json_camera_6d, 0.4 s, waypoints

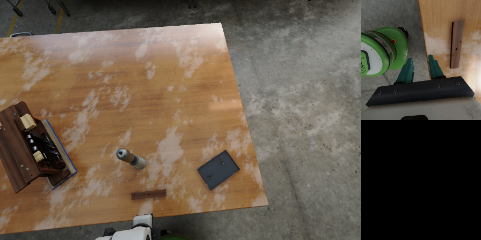R -105 363 568, 0 37 93, -10 -93 37, 39. Base. Head 20 68. Camera 705, 0 -37 -93
{"arm": {"position": [-0.105, 0.363, 0.568], "rotation": [-0.995, 0.088, -0.038, -0.096, -0.926, 0.365], "gripper": 0.039}, "base": [0.000, 0.000, 0.000], "head": [0.349, 1.188]}

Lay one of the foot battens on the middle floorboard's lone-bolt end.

{"arm": {"position": [-0.131, 0.275, 0.610], "rotation": [-0.995, 0.089, -0.038, -0.097, -0.926, 0.365], "gripper": 0.039}, "base": [0.000, 0.000, 0.000], "head": [0.349, 1.188]}
